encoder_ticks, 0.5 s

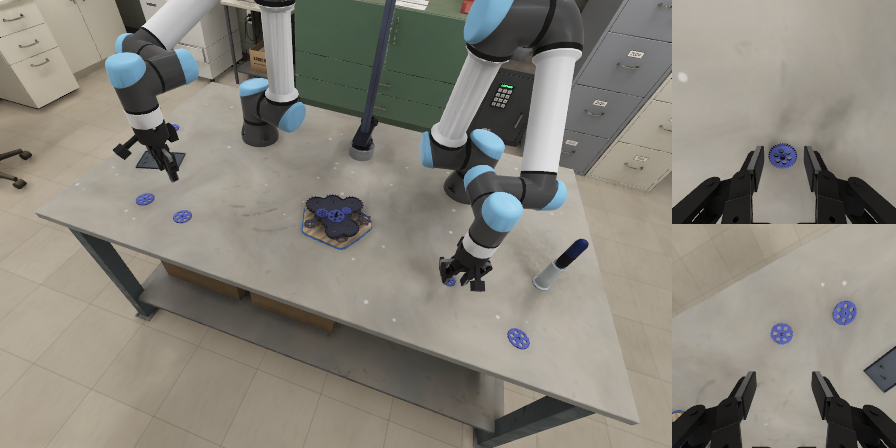R joints -18 2 113 114 90 8, 547 -437 184, 0 0 -100, -44 -90 0, 60. L joints -16 9 129 138 90 0, 509 409 50, -1 -1 -100, 28 -96 0, 44. Camera 1088 195 796, -65 -16 -75, -32 95 7
1842,2068,3332,3349,3069,2136,60,1864,2152,3516,3619,3069,2051,44

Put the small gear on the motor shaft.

1731,2148,3373,3473,3072,2132,60,1864,2157,3519,3629,3070,2051,44
